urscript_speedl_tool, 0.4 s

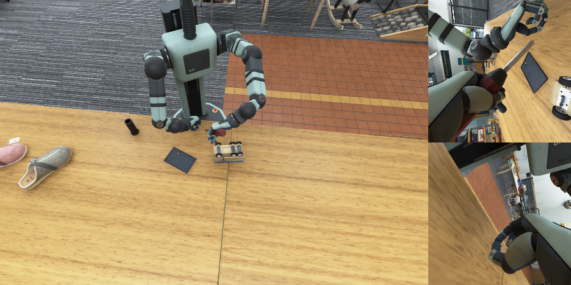R -100 931 615, 40 91 -3, 33 -11 94, 0, tips 15 34 91, 16 45 91, 6 36 58, -9 34 51. L -6 796 459, -24 82 -52, 96 13 -23, 0, tips 15 -53 98, 18 -65 106, 4 -34 102, -10 -49 102. Base. Camera 983, -1 87 49, 100 1 0

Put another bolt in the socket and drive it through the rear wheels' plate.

speedl(in_tool([-0.035, 0.076, -0.002, -0.10, -0.21, 0.76]), a=5) # right
rq_move(255) # right
set_thumb([-0.003, 0.000, -0.001]) # right
set_index([0.000, 0.000, 0.000]) # right
set_middle([0.000, 0.000, 0.000]) # right
set_ring([0.000, 0.000, 0.000]) # right
speedl(in_tool([0.030, -0.056, 0.022, 0.08, 0.20, -0.20]), a=5) # left
rq_move(255) # left
set_thumb([-0.002, 0.000, 0.003]) # left
set_index([0.000, 0.000, 0.000]) # left
set_middle([0.000, 0.000, 0.000]) # left
set_ring([0.000, 0.000, 0.000]) # left
set_base([0.000, 0.000, 0.000])
